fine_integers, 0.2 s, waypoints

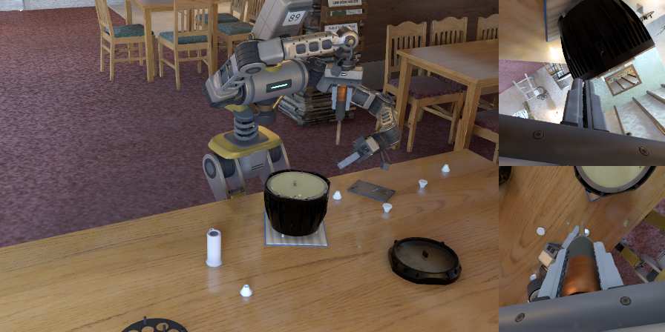R 444 -32 385, 1 0 -100, -77 -64 -1, 31. L 432 16 162, -16 -92 -37, 67 -37 64, 2. Base. Camera 1605 -1303 991, -71 56 -44, 61 79 2
44371,-3164,38461,-28364,13394,-58,3050,43219,1578,16241,19036,6332,-6425,177,0,0,0

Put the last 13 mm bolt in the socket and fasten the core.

44355,-3163,38529,-28361,13397,-60,0,43533,317,17153,17445,8713,-8046,8,0,-2,-3
